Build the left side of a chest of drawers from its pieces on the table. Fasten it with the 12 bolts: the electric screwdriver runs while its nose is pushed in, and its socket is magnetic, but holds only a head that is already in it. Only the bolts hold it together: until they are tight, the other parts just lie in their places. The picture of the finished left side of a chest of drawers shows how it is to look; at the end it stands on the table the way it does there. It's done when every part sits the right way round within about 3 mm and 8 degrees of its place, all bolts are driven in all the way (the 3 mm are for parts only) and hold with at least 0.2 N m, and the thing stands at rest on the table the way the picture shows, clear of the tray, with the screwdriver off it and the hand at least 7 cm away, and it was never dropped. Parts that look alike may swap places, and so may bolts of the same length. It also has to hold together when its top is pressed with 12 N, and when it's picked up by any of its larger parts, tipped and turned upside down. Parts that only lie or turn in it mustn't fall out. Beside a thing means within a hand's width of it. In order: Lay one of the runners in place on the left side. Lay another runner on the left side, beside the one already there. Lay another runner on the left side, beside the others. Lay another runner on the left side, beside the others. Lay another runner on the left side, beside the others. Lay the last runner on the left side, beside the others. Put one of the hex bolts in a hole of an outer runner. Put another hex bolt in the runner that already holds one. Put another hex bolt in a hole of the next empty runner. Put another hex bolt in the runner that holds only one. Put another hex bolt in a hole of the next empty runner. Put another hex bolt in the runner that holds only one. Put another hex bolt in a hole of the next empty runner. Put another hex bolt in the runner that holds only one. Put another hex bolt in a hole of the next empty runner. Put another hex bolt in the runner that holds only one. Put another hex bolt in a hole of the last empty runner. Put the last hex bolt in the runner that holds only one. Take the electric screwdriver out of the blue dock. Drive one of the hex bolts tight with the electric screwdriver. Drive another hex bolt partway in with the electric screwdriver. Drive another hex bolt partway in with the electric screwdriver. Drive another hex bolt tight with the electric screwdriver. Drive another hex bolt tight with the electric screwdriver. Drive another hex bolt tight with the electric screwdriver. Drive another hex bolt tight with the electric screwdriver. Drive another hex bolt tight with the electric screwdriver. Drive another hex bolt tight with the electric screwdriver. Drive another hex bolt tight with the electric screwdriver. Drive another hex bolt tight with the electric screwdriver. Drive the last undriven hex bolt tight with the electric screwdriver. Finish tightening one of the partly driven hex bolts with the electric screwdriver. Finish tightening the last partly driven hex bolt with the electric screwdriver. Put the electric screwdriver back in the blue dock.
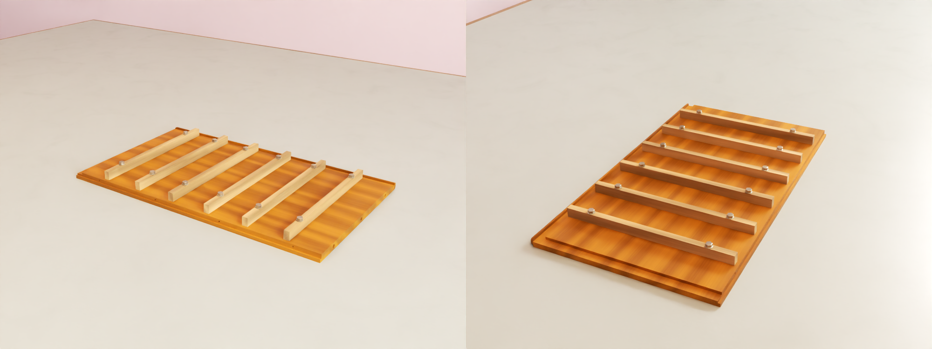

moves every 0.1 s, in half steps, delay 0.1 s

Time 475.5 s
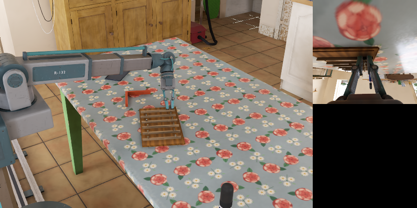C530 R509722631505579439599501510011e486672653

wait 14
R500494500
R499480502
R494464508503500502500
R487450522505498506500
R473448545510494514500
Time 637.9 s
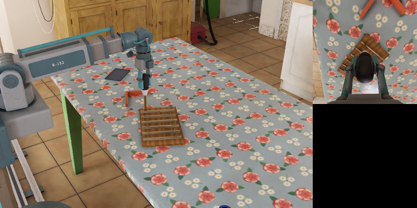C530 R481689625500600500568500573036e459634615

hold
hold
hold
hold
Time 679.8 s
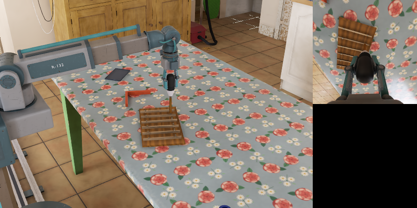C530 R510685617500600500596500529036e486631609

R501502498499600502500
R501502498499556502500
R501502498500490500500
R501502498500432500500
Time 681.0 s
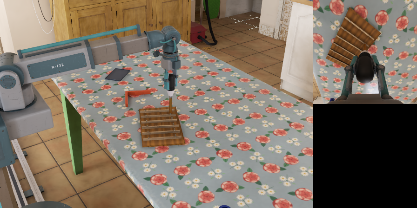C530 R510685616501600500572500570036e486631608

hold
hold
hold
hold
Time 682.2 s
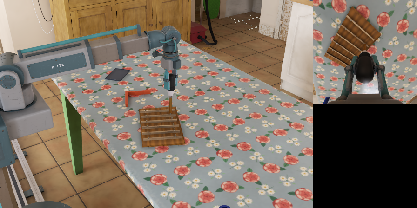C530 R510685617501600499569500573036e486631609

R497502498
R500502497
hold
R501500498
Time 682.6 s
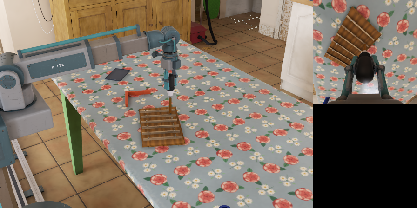C530 R510685616501600500569500573036e486631609

R503502500
hold
R502502501
hold
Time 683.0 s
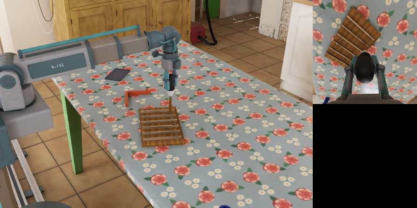C530 R510685616500600500569500573036e486631608

R499502502
R497502500500526500500
R497502500500568500500
R498502499499604502500
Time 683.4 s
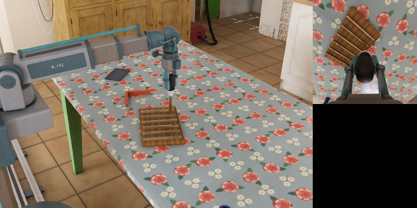C530 R510685616501600500571500571036e486631608

R500502500499624502500
R502502501499632502500
R502502501499634502500
R500502500499608502500
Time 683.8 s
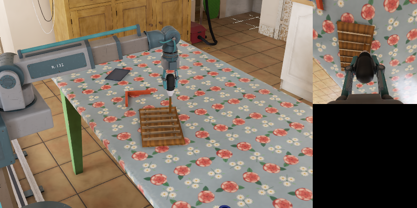C530 R510685616500600500599500515036e486631609

R500502500499566502500
R498502499500504500500
R500502497500444500500
R500504497501400498500
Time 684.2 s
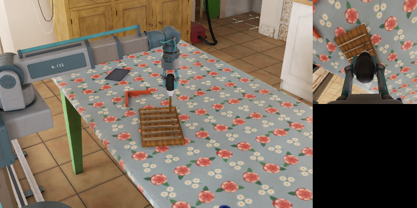C530 R510685616499600500596501471036e486631609

R501504498501376498500
R500504500501368498500
R502502501498366499500
R500502503500392500500
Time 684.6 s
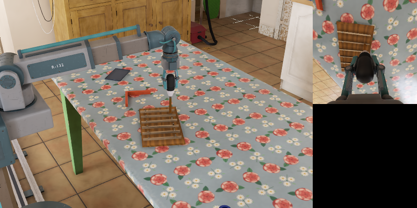C530 R510686616500600500595500532036e486631608

R502502501500432500500
R500502500
hold
hold
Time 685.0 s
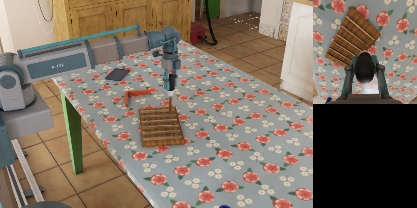C530 R510685616500600500570500572036e486631609

hold
hold
hold
R502502501
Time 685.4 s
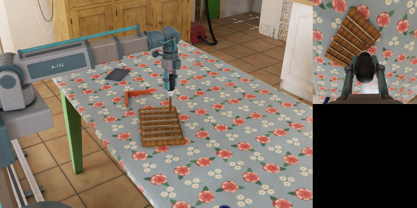C530 R510685616500600500569500573036e486631609

hold
hold
hold
R502504501
R502506501
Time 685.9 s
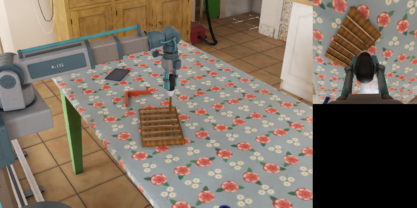C530 R510685616500600500569500573036e487631609

R502510501
R500510500
R500512500
hold
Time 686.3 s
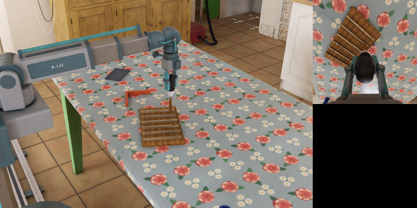C530 R510686616500600500569500573036e487631609

hold
hold
hold
R499508502
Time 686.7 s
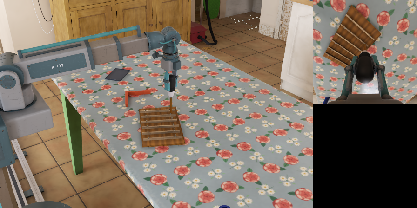C530 R510686616501600500569500573036e486631608

R502510501
hold
hold
hold
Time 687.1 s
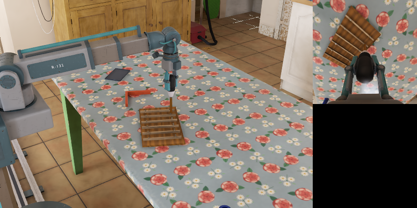C530 R511686616501600500569499573036e486631608

hold
R502510504
hold
R501512498
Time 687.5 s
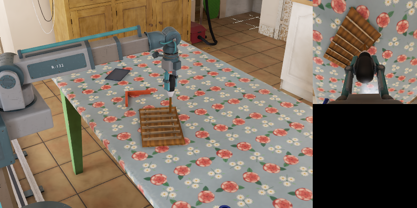C530 R510686617500600501569499573036e487632608

hold
hold
R500510503
hold
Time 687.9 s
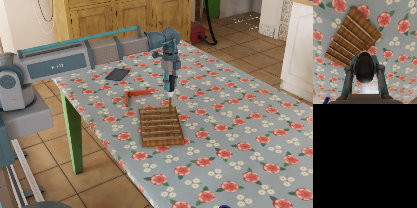C530 R510687617500600500569500573036e487632609

hold
hold
hold
R500512503
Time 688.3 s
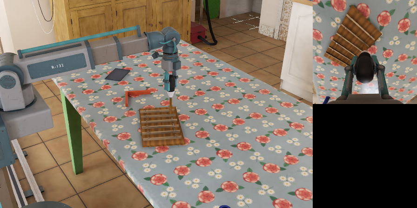C530 R510687616501600499569500573036e486632609

hold
hold
hold
R497514500
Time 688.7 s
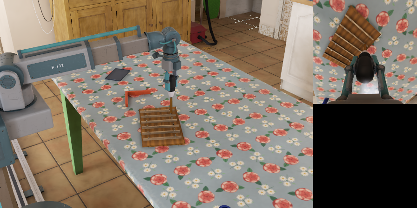C530 R511687616502600500569499573036e486632608

hold
hold
R503514500
hold
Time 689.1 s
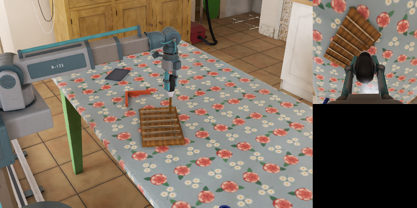C530 R510687617500600500569500573036e487632609

hold
hold
hold
hold
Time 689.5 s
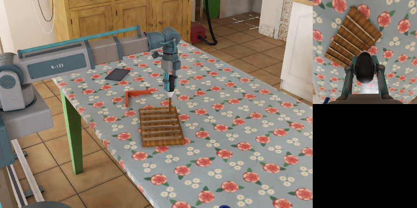C530 R510687616500600500569500573036e487632609

R503512500
R501506498
R498502499
R499496502
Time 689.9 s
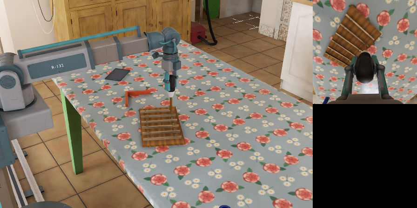C530 R510687616501600499569500573036e486632609

R500494503
hold
hold
R500504500
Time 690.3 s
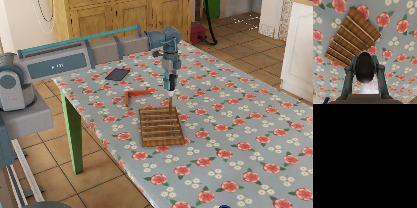C530 R510686616500600500569500573036e487631608

R500506500
R500510500
R500512500
hold
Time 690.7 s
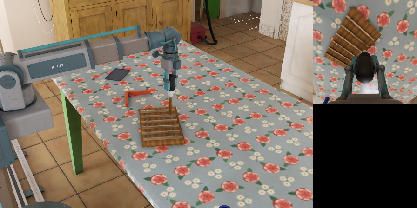C530 R510686616500600500569500573036e487631608

R502510501
hold
R499508502
hold
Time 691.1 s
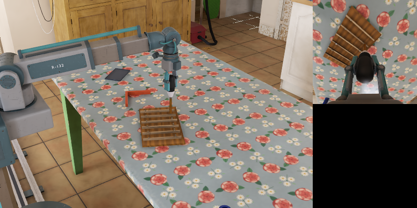C530 R510687617500600500569500573036e487632609

hold
hold
hold
hold
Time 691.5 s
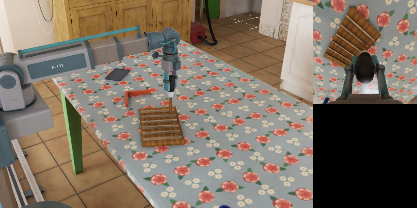C530 R510687617501600500569500573036e486632609

R498506499
R500506497
hold
R501506498
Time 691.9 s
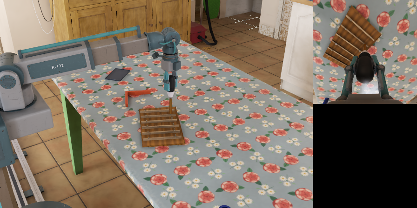C530 R510687616501600500569499573036e486632609

hold
hold
hold
R500506500
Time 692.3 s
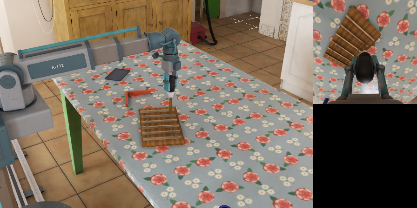C530 R510687616501600500569499573036e486632608

hold
R500506503
hold
R500506500
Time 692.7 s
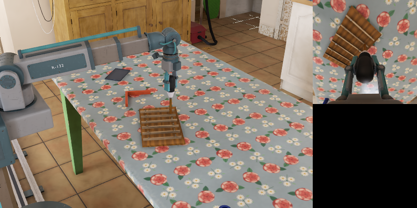C530 R510687616501600500569500573036e486632608

hold
hold
R500506500
hold
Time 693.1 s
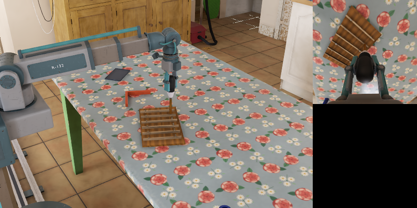C530 R510687616501600500569500573036e486632608

hold
hold
R500506500
hold
